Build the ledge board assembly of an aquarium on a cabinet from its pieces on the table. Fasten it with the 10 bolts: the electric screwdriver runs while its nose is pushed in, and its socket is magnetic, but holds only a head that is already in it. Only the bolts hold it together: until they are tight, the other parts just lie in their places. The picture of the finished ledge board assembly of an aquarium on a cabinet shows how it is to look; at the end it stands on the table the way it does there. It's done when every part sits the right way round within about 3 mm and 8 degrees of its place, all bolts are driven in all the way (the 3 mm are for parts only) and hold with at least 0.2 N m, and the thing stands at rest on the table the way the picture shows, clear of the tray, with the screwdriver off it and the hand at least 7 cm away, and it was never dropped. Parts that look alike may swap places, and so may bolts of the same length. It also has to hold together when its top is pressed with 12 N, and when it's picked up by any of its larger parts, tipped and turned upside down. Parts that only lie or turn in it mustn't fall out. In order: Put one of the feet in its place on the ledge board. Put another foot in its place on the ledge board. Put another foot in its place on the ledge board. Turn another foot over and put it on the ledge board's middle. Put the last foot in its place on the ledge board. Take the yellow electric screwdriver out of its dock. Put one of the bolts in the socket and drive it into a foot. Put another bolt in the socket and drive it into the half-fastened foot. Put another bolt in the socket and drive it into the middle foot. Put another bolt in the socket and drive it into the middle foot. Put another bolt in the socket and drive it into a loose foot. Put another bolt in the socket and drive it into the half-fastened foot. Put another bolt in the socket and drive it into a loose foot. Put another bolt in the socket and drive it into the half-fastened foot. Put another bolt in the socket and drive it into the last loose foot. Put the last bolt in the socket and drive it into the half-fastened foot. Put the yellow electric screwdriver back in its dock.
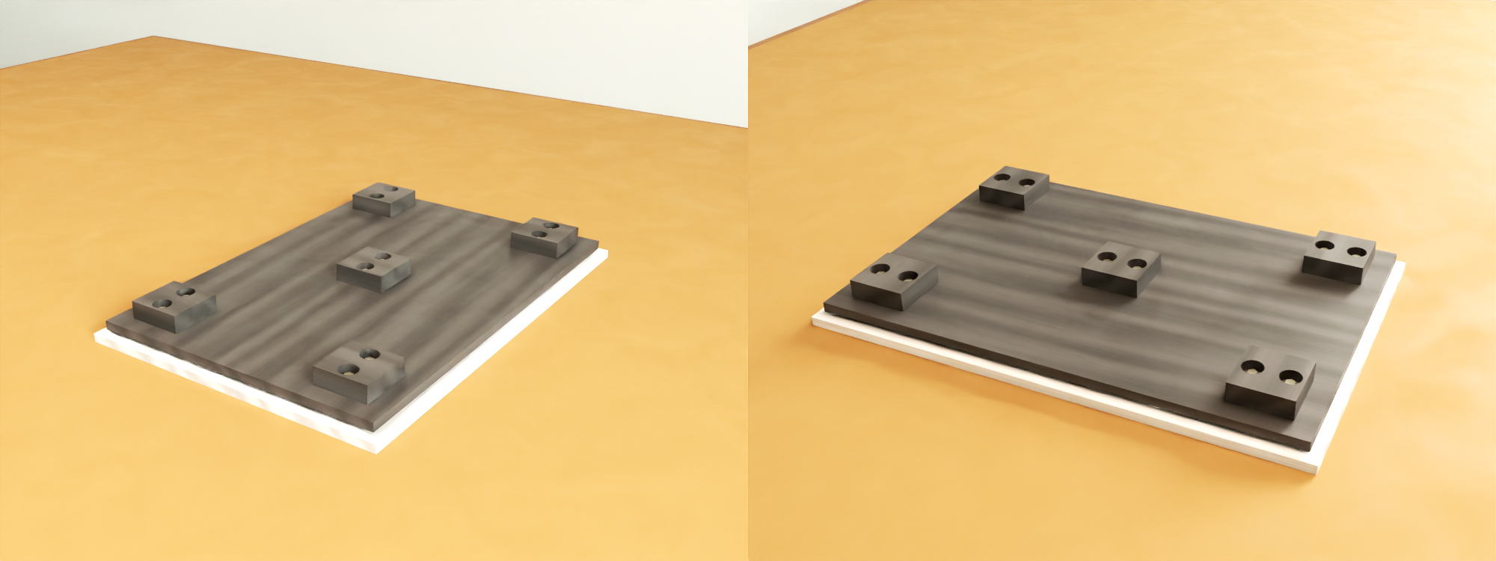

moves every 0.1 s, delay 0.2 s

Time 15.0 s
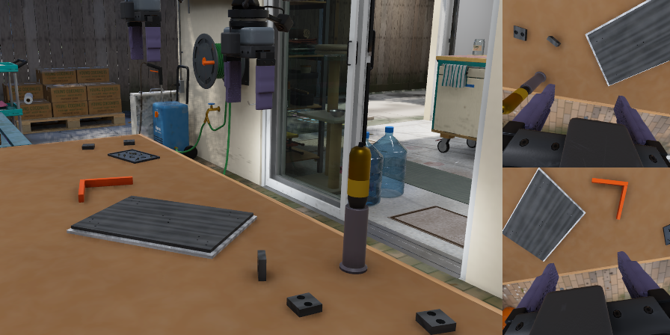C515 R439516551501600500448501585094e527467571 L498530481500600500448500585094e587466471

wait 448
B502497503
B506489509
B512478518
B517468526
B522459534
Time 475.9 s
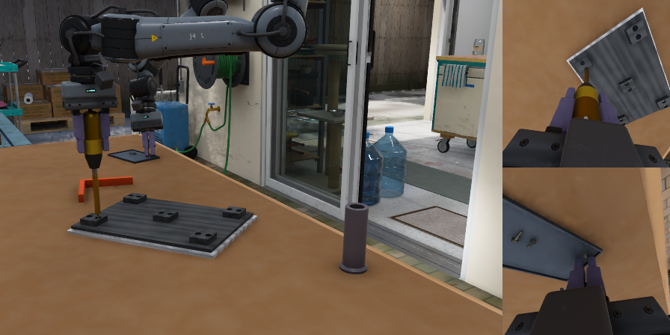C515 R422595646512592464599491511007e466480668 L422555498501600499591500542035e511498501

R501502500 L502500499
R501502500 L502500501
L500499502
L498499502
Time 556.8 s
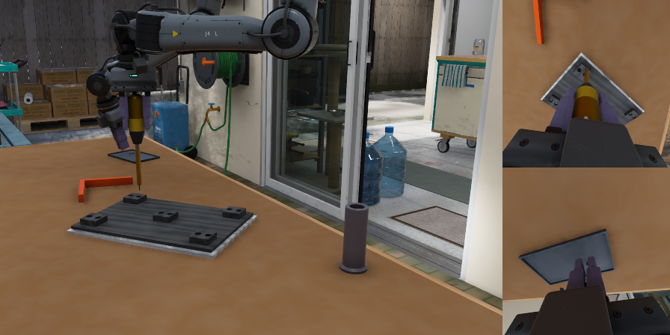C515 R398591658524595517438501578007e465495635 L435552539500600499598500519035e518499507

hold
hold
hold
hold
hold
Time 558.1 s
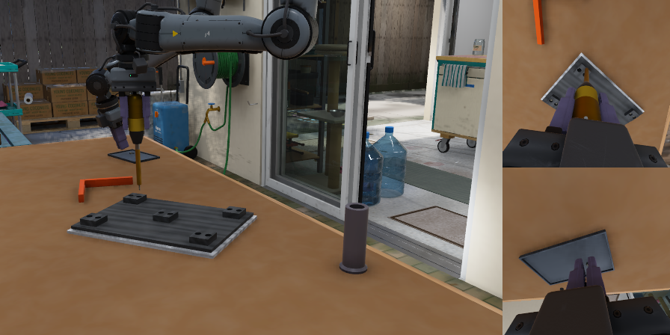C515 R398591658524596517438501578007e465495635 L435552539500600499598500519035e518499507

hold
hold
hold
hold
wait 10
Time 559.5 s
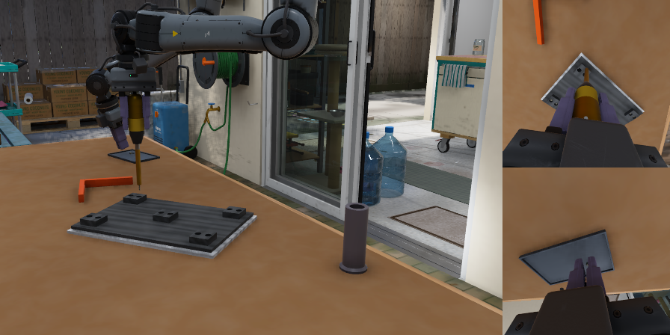C515 R398591658524596517438501578007e465495635 L435552539500600499598500519035e518499507

hold
hold
hold
hold
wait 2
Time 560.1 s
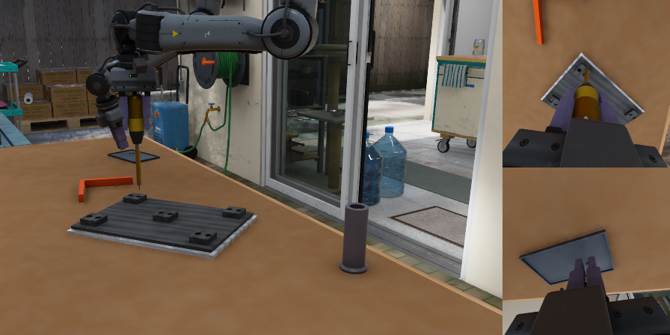C515 R398591658524596517438501578007e465495635 L435552539500600499598500519035e518499507

hold
hold
hold
hold
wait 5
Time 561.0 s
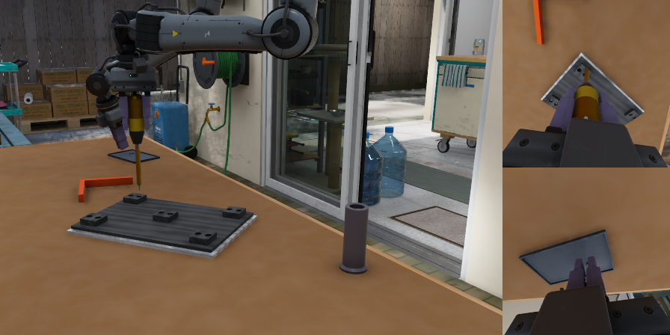C515 R398591658524596517438501578007e465495635 L435552539500600499598500519035e518499507

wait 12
R501501501 L500499499
R505502504 L501501494
R509502507 L503503488
R513503510 L503503486
R515504512 L502503487
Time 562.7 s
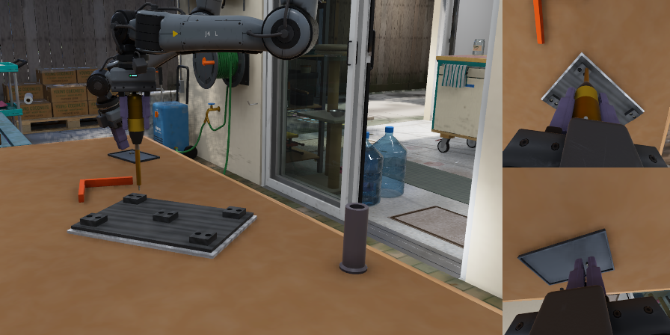C515 R399591659524596518438501578007e466496636 L435552537500600499598500519035e519499507

R513505510 L502505492
R509506507500499500500 L502506497
R504506504 L501504500
R502505502 L499501501
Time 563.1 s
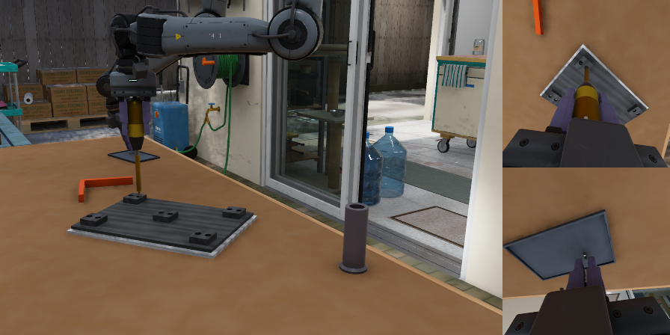C515 R405593663524596517438501578007e470496637 L436555533500600499598500519035e520499505

R500504500 L499500501
R500503500 L499501501
R499502500 L498500500
hold
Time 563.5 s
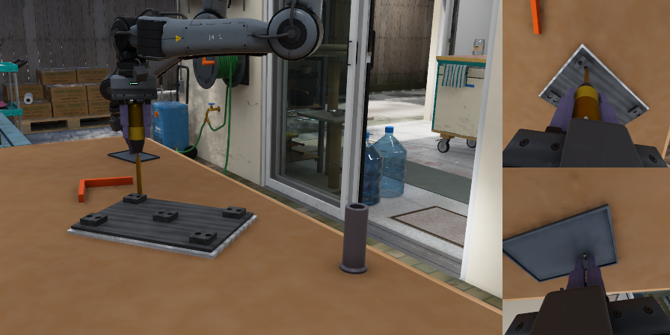C515 R406595664524596518437501578007e469496638 L436555533501600498598500518035e520499505

R499501500 L499500499
R500501500 L501501499
R500502500 L502500500
L502500501
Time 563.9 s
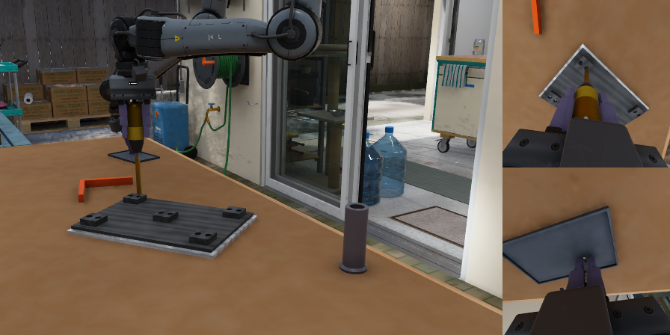C515 R406596664524596518437501578007e469496638 L436555533501600499598499519035e520499505

L500500502
L498500501
L498500500501500500500
R500502500 L498501498
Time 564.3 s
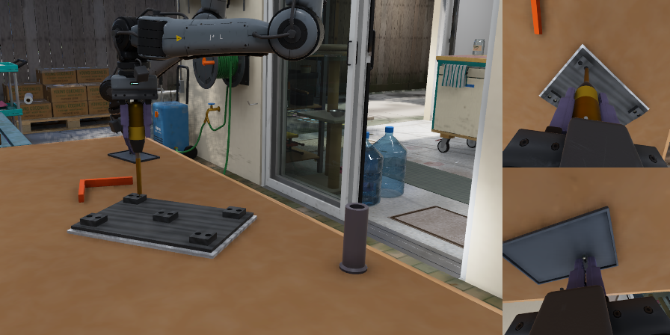C515 R406596664524596518437501578007e469496638 L436555533501600498598500518035e520499505

L500501498
L501502498
L500502499
L499501500
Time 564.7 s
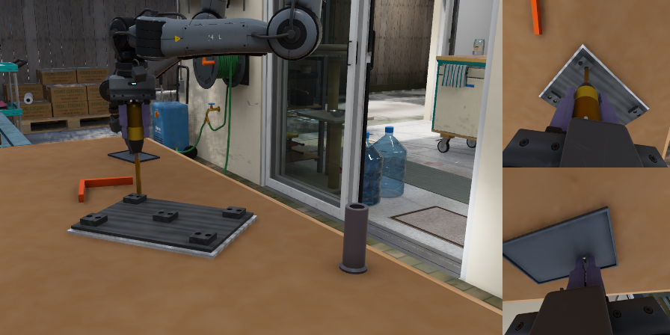C515 R406596664524596518437501578007e469496638 L436555533501600499598499518035e520499505

hold
hold
R500502500500500500493
hold
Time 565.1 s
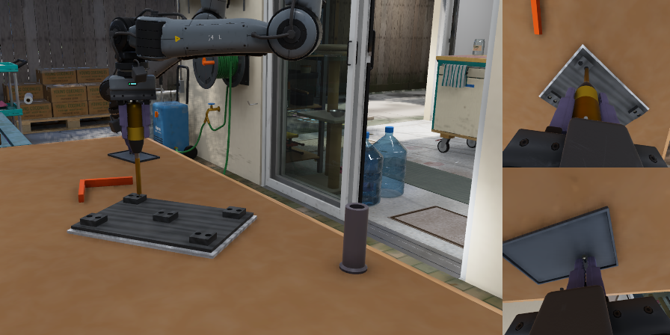C515 R406596664524596518437501578007e469496638 L436555533501600499598499519035e520499505

hold
hold
hold
hold
hold
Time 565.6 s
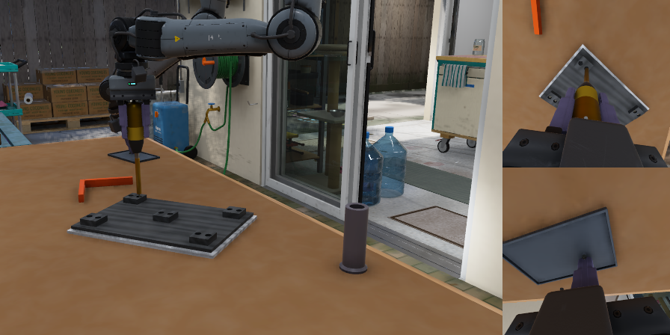C515 R406596664524596518437501578000e469496638 L436555533501600499598499519035e520499505

hold
hold
hold
hold
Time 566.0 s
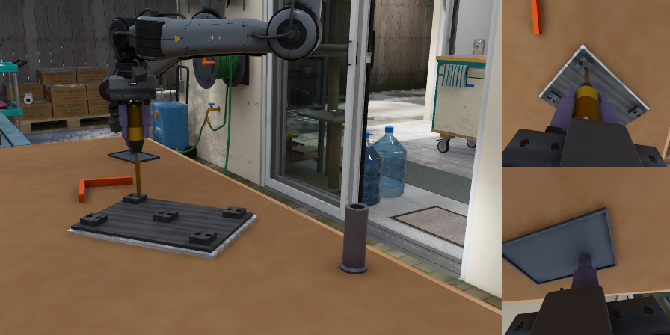C515 R406596664524596518437501578000e469496638 L436555533501600499598499518035e520499505

hold
hold
L500501500
L500500500
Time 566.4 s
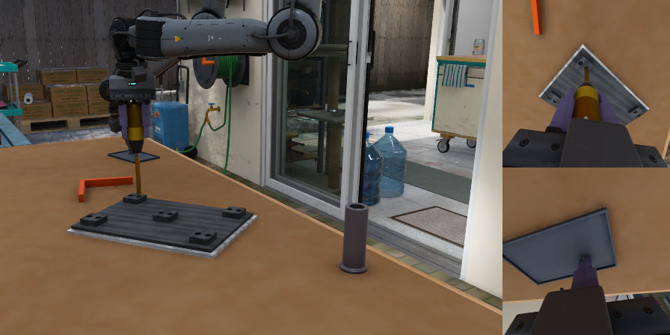C515 R406596664524596518437501578000e469496638 L436555533501600499598499519035e520499505

hold
hold
L499500500
hold
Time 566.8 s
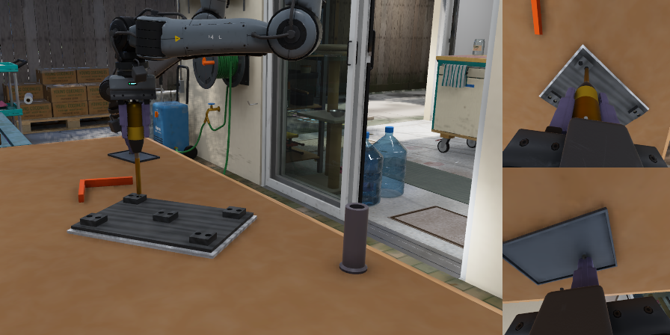C515 R406596664524596518437501578000e469496638 L436555533501600499598499519035e520499505

L499500500
L499500500
L499500500
L501500500
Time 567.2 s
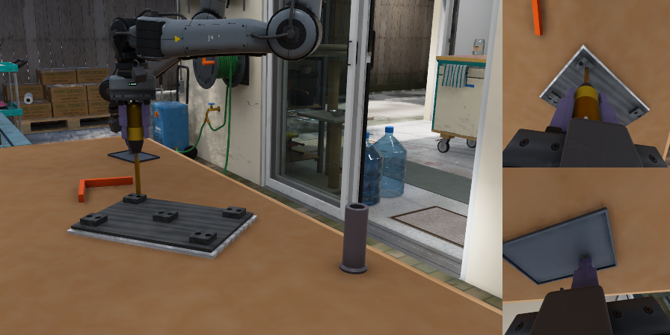C515 R406596664524596518437501578000e469496638 L435556533500600499598500518035e519499505

hold
hold
hold
hold
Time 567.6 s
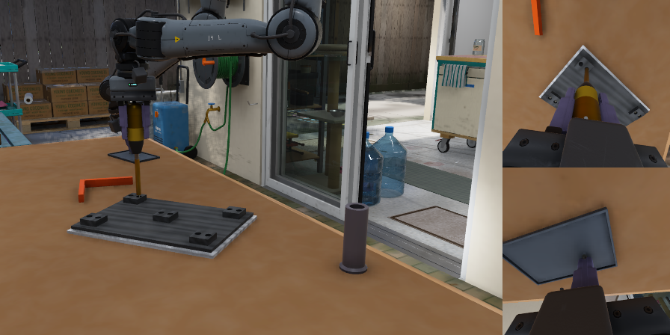C515 R406596664524596518437501578000e469496638 L435556533500600499598500518035e520499505

hold
hold
hold
hold
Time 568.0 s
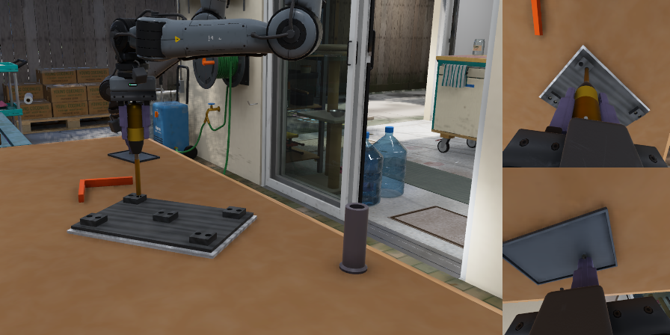C515 R406596664524596518437501578000e469496638 L435556533500600499598500518035e520499505

hold
hold
hold
hold
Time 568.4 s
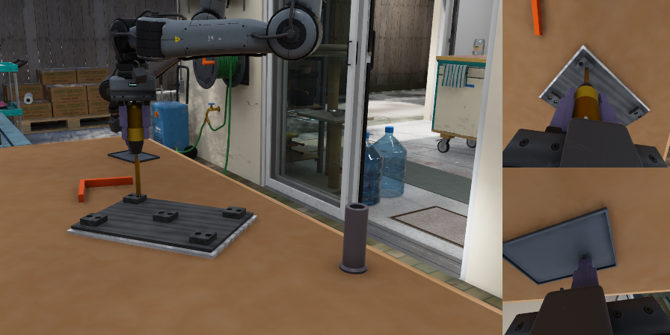C515 R406596664524596518437501578000e469496638 L435556533500600499598500519035e520499505

hold
hold
hold
hold
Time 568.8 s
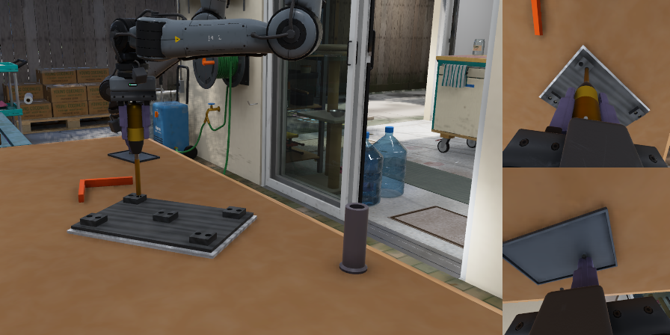C515 R406596664524596518437501578000e469496638 L435556533500600499598500518035e520499505

hold
hold
hold
hold
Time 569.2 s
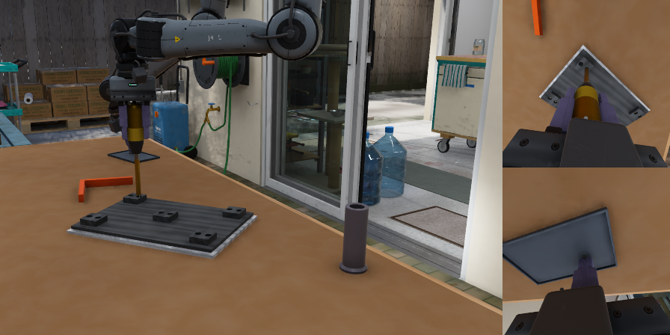C515 R406596664524596518437501578000e469496638 L435556533500600499598500518035e520499505

R501502500500500500514
R501502499500500500508
hold
hold
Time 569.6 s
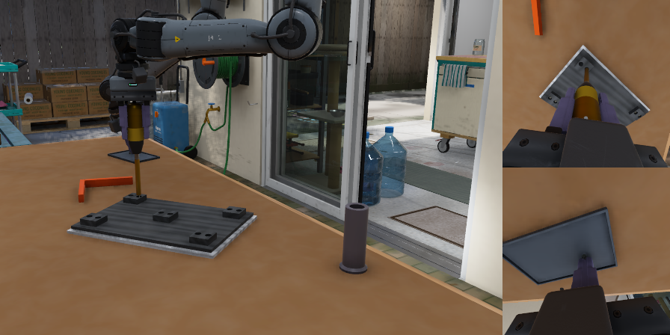C515 R406596664523596518437501578000e469496638 L435556533500600499598500519035e520499505

hold
hold
R501498500 L501500500
R500490499 L501501500
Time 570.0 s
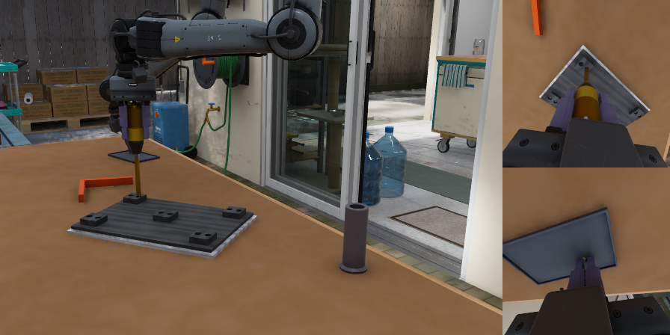C515 R406596664523596518437501578006e469496638 L435556533500600499598500519035e520499505

R493482494 L500503500
R482478486 L500503499
R478486483 L500503499
R485503489 L500503500
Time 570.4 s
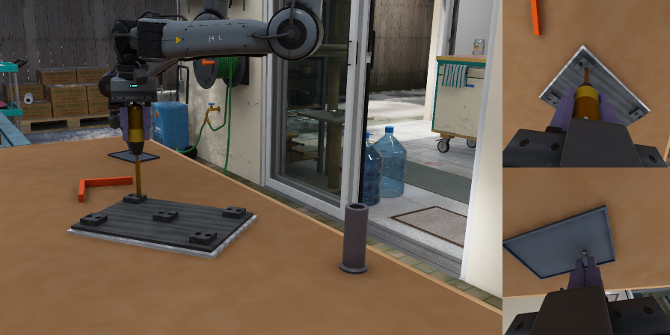C515 R404590662524596518437501578006e470496637 L436557533500600499598500518035e520499504

R494512497 L501504500
R499508500 L501505500
L501505500
hold
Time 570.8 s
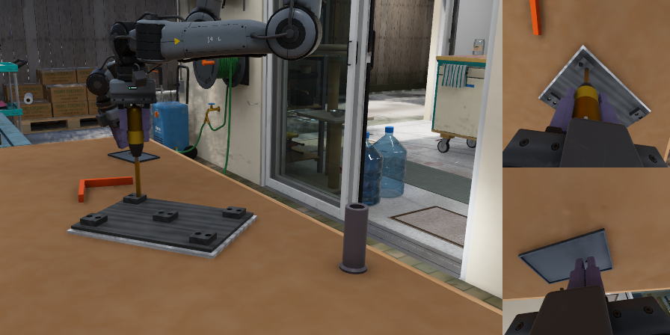C515 R398591658524596518437501578006e464495636 L435558533500600499598500518035e519499504

L501504500
L502505500
hold
hold
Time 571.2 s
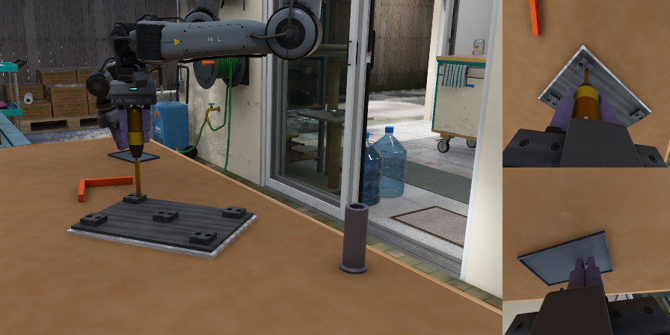C515 R398591658524596518437501578006e464495636 L435558533500600499598500519035e519499504

L501505501
hold
L502505500
hold
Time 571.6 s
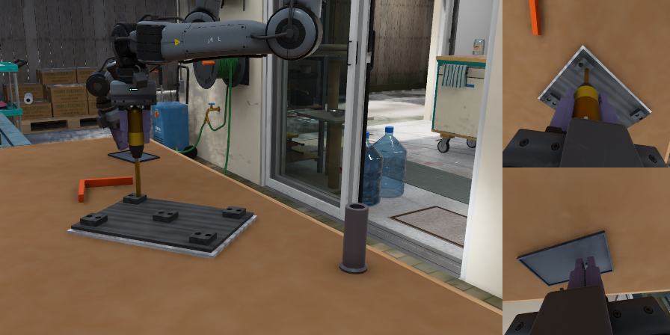C515 R398591658524596518437501578006e464495636 L435558533500600499598500519035e519499504

hold
L502505500
hold
L502505500
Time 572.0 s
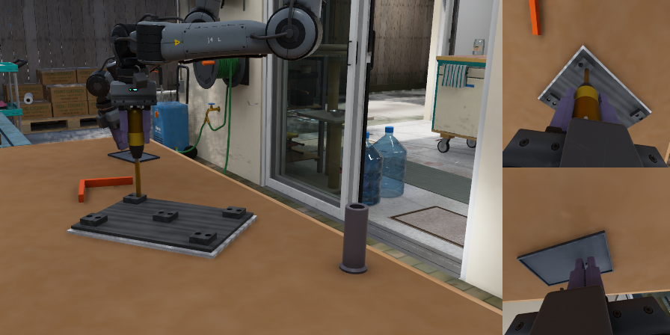C515 R398591658524596518437501578006e464495636 L436559533500600499598500519035e519499503

hold
L502506500
hold
hold
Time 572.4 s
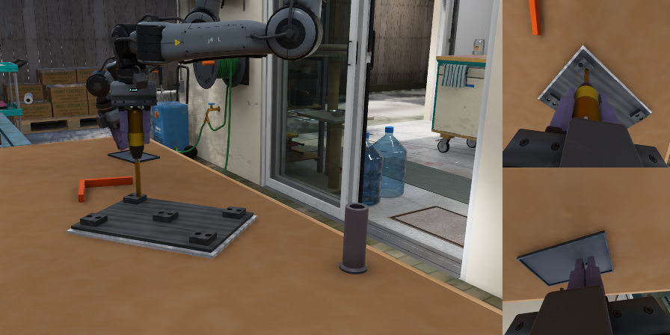C515 R398591658524596518437501578006e464495636 L436559533500600499598500519035e519499503

hold
L502506500
L502507500
hold
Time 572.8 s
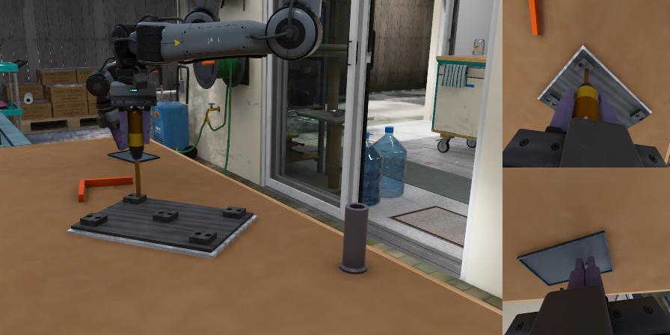C515 R398591658524596518437501578006e464495636 L436559533500600499598500519035e519499503

hold
L502507500
hold
L502507500
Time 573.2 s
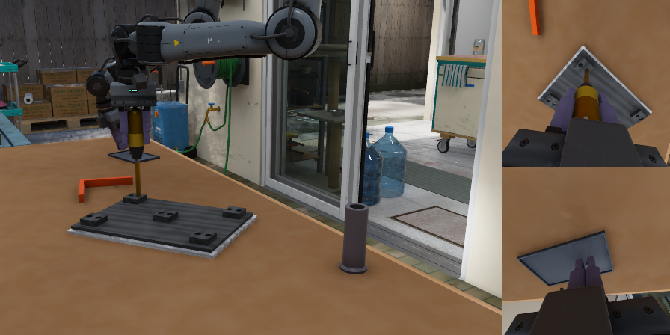C515 R398591658524596518437501578006e464495636 L435559533500600499598500519035e519499503

hold
L502507500
hold
hold
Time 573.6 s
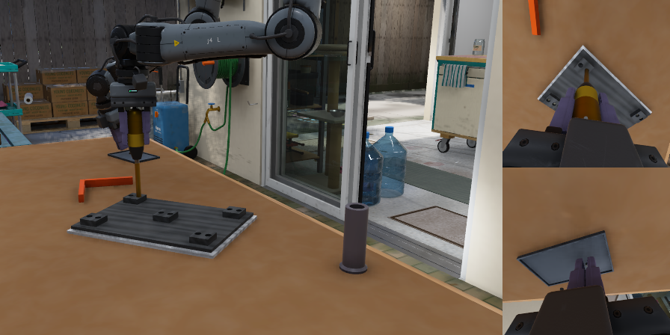C515 R398591658524596518437501578006e464495636 L435559533500600499598500519035e519499503

hold
hold
hold
hold
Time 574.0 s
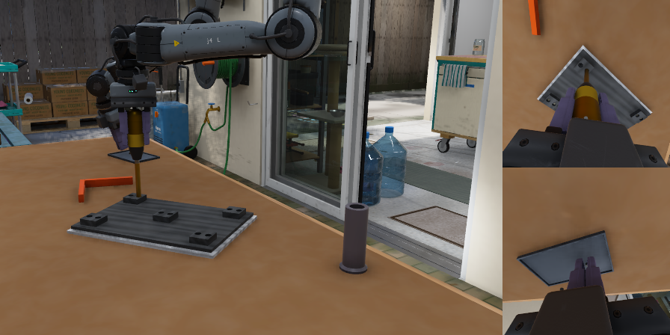C515 R398591658524596518437501578006e464495636 L435559533500600499598500519035e519499503

hold
hold
hold
hold
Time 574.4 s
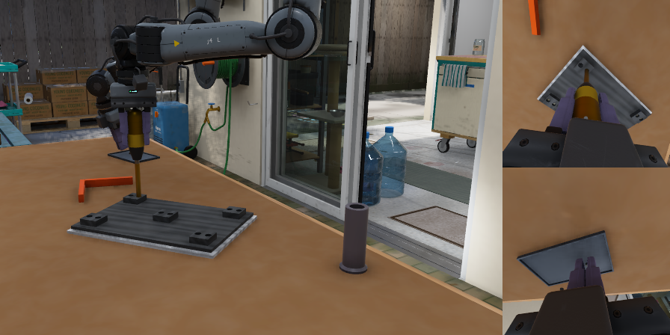C515 R398591658524596518437501578006e464495636 L435559533500600499598500520035e519499503

hold
hold
hold
hold
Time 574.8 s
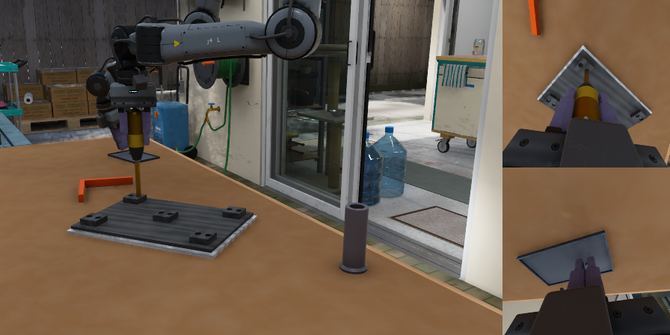C515 R398591658524596518437501578006e464495636 L435559533500600499598500519035e519499503

hold
hold
hold
hold
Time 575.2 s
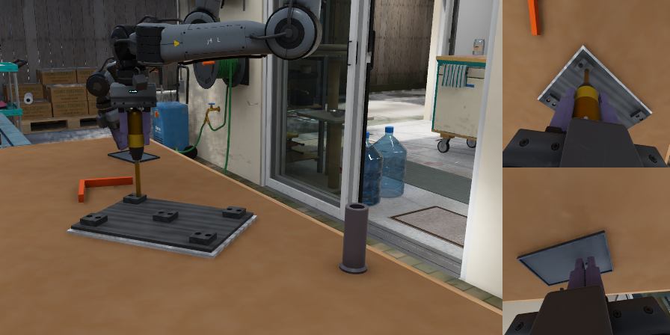C515 R398591658524596518437501578006e464495636 L435559533500600499598500519035e519499503

hold
hold
hold
hold
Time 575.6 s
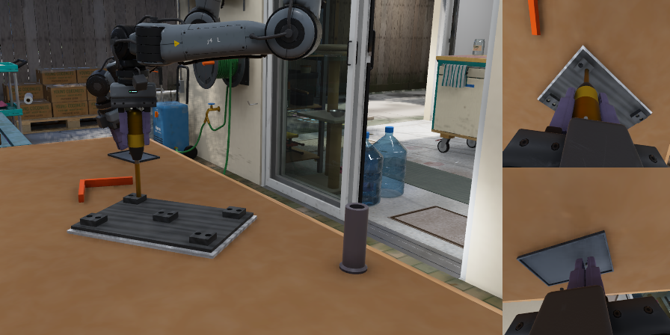C515 R398591658524596518437501578006e464495636 L435559533500600499598500519035e519499503

hold
hold
hold
hold
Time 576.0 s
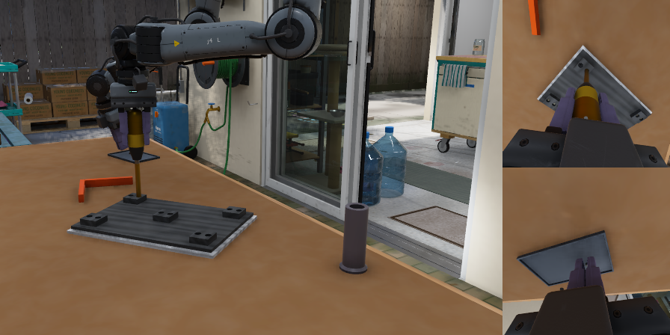C515 R398591658524596518437501578006e464495636 L435559533500600499598500519035e519499503

hold
hold
hold
hold
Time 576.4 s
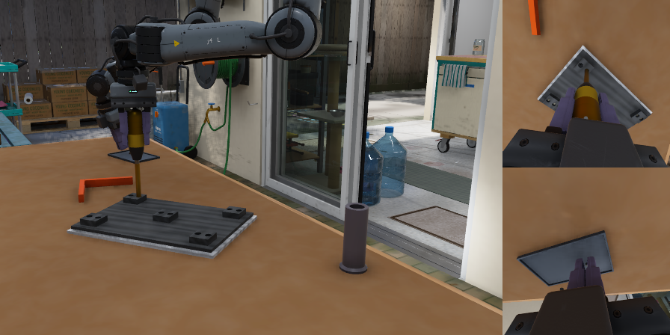C515 R398591658524596518437501578006e464495636 L435559533500600499598500519035e519499503

hold
hold
hold
hold
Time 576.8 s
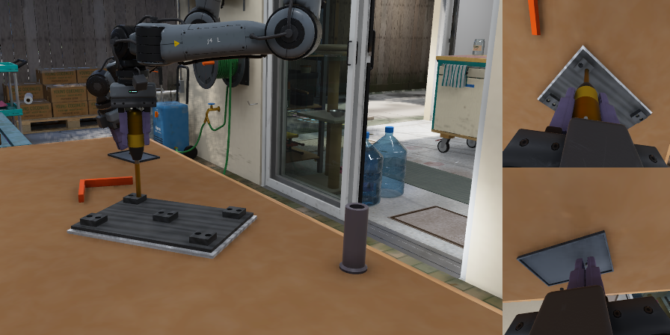C515 R398591658524596518437501578006e464495636 L435559533500600499598500519035e519499503

hold
hold
R504500503500498500500
R509501507500496500500
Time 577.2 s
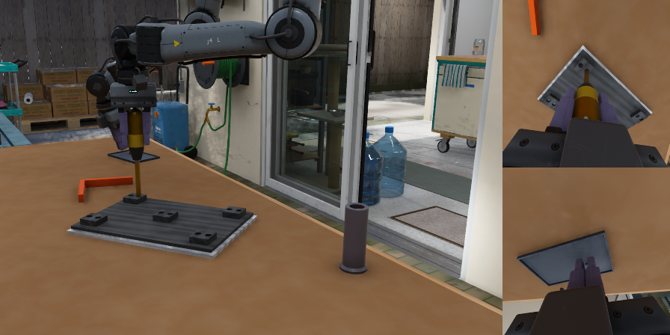C515 R398591658524596518437501578006e464495636 L435559533500600499598500519035e519499503

R513503511500495500500
R514504514500494500500
R511505512500494500500
R508505509500496500500
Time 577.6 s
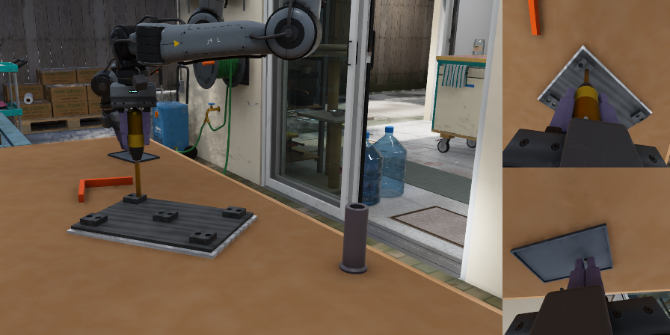C515 R403592662522596519431501573006e469496638 L435559533500600499598500519035e519499503

R505505504500498500500 L502506500
R503505502
R501504500
R500503499
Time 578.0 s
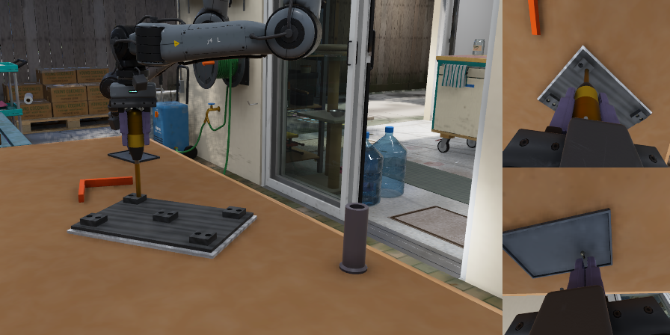C515 R405595665521596520429501570006e470495640 L435559533500600499598500519035e519499503

R501503500
R501502500
R501501500
R501501500
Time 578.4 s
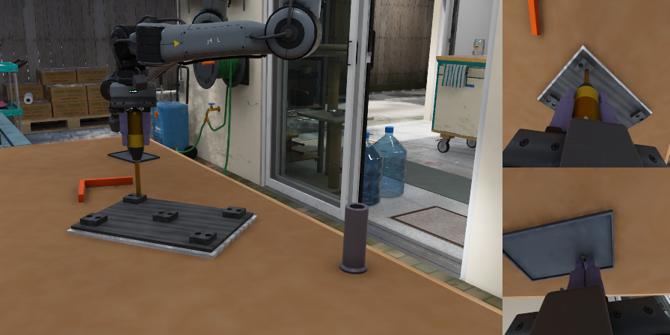C515 R405596665521596520429501570006e470495640 L435559533500600499598500519035e519499503

R501502500
R501502500
R501502500500500500494
hold
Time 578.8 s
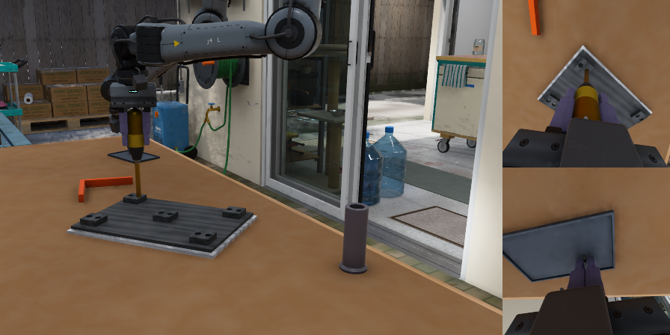C515 R405596664521596520429501570006e470495640 L435559533500600499598500519035e519499503

hold
hold
hold
hold
